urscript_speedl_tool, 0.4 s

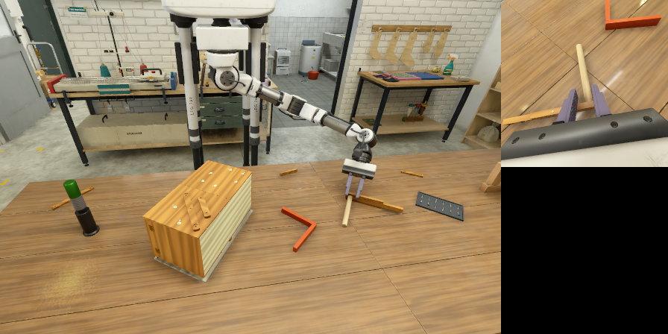R 387 578 734, -30 70 -65, -91 0 42, 27. Base. Camera 1380, 1 54 84, 100 -2 0

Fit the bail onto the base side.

speedl(in_tool([-0.004, 0.005, 0.054, 0.03, -0.01, 0.00]), a=5)
rq_move(196)
set_base([0.000, 0.000, 0.000])
